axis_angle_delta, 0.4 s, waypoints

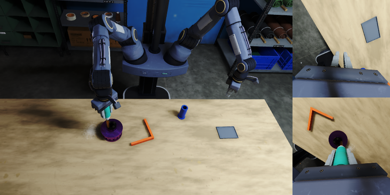R 614 -293 217, 0 0 -100, 71 -70 0, 35. L 429 398 152, 0 0 -100, 87 -49 0, 14. Base. Camera 1146 -197 987, -63 10 -77, 5 100 8

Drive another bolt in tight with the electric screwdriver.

right position: -1.2 0.1 2.6; rotation: -0.99 -0.13 -0.11 0.3; gripper: 0.0
left position: -0.1 0.0 0.0; rotation: -0.74 -0.66 0.10 0.1
base: 0.0 0.0 0.0
